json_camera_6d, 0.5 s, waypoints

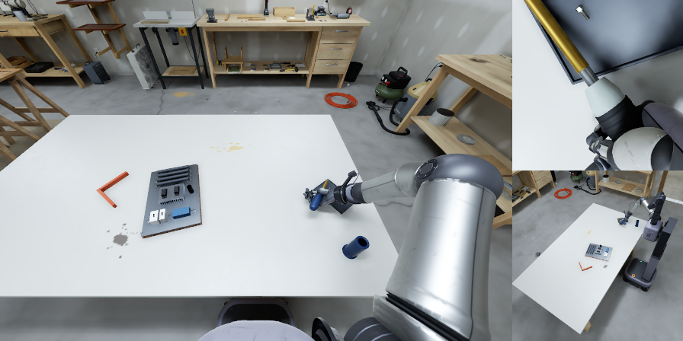R 211 78 713, -81 -36 46, 0 79 62, 0, tips 14 55 98, 17 60 105, 4 32 102, -11 49 102. Base. Head 0 50. Camera 1406, 0 -65 -76
{"arm": {"position": [0.211, 0.078, 0.713], "rotation": [0.587, -0.500, 0.637, -0.002, 0.786, 0.619], "gripper": 0.000, "thumb": [0.014, 0.055, 0.098], "index": [0.017, 0.060, 0.105], "middle": [0.004, 0.032, 0.102], "ring": [-0.011, 0.049, 0.102]}, "base": [0.000, 0.000, 0.000], "head": [-0.001, 0.865]}

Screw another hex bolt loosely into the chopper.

{"arm": {"position": [0.215, 0.074, 0.712], "rotation": [0.590, -0.492, 0.640, -0.042, 0.773, 0.633], "gripper": 0.000, "thumb": [0.016, 0.068, 0.090], "index": [0.017, 0.054, 0.104], "middle": [0.005, 0.028, 0.099], "ring": [-0.011, 0.049, 0.102]}, "base": [0.000, 0.000, 0.000], "head": [0.000, 0.866]}
